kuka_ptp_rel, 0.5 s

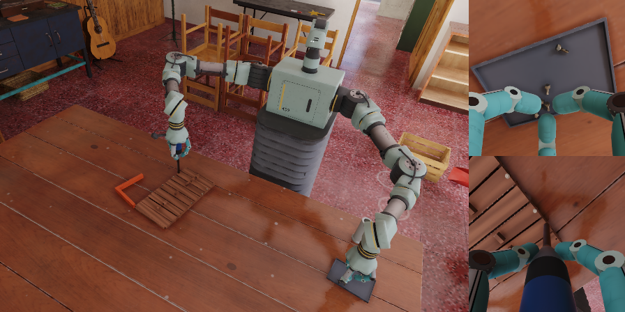R joints 103 65 -111 107 -118 96 -4, 445 -385 122, -1 -1 -100, -96 -27 1, 21, tips 0 -18 145, 16 9 146, -17 9 146. L joints 79 47 -91 63 -121 94 81, 579 417 32, 0 0 -100, -5 100 0, 14, tips 0 15 132, 13 -8 133, -12 -7 132. Torso joints 317. Base. Camera 1289 244 997, -71 -30 -64, -45 89 8

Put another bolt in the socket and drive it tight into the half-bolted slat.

R: PTP_REL {A1 0.04, A2 0.06, A3 0.00, A4 0.06, A5 -0.01, A6 0.05, A7 -0.03}
R: GRIP(6.1)
R: SET_thumb({thumb_x 0.0, thumb_y -0.1, thumb_z 0.9})
R: SET_index({index_x -0.9, index_y 1.4, index_z 1.0})
R: SET_middle({middle_x -1.5, middle_y -1.4, middle_z 0.3})
